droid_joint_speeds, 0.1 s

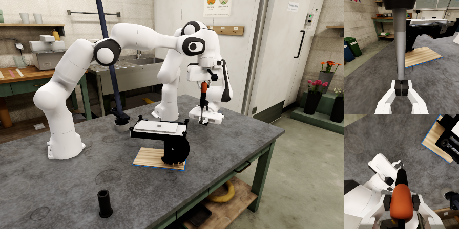R joints 57 39 4 59 -4 81 -99, 442 281 345, 3 -1 -100, -34 -94 0, 34. L joints -30 18 10 154 88 78 9, 436 291 127, 34 -93 -15, -94 -34 -1, 2. Camera 1133 -550 649, -69 60 -41, 65 76 2

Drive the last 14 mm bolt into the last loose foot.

[-0.02, -0.03, 0.00, 0.04, 0.00, -0.01, -0.01, 1.00, 0.00, 0.00, 0.00, 0.00, 0.00, 0.00, 0.00, 1.00]
